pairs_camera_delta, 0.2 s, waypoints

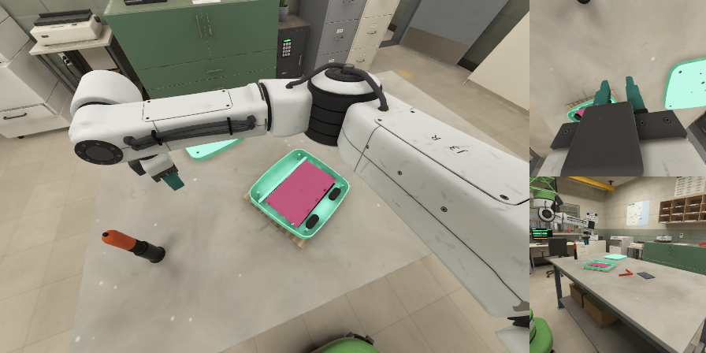R -234 7 466, 0 52 85, -60 -68 42, 30. Base. Head -20 56. Camera 1367, 0 -56 -83

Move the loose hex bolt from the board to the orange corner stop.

position x=+37 y=-20 z=+31 rotation rx=+0.5 ry=+5.4 rz=+7.8 | base forward=+0 left=+0 turn_left=+0.0
